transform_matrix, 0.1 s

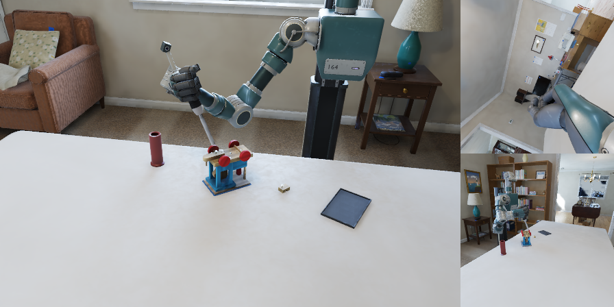R 525 -388 362, 34 88 34, 94 -35 -2, 0, tips 36 65 102, 20 41 66, 6 39 66, -10 35 66, -23 33 66. Base. Camera 1397 -190 662, -85 -13 -51, -15 99 1
matrix: -0.105 0.936 0.337 0.525 -0.325 -0.353 0.878 -0.388 0.940 -0.018 0.341 0.362; gripper: 0.000; thumb: 0.036 0.065 0.102; index: 0.020 0.041 0.066; middle: 0.006 0.039 0.066; ring: -0.010 0.035 0.066; little: -0.023 0.033 0.066
base: 0.000 0.000 0.000

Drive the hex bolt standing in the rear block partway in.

matrix: -0.110 0.936 0.335 0.523 -0.314 -0.353 0.881 -0.386 0.943 -0.008 0.333 0.360; thumb: 0.034 0.067 0.101; index: 0.021 0.046 0.056; middle: 0.006 0.045 0.055; ring: -0.010 0.042 0.046; little: -0.023 0.040 0.045
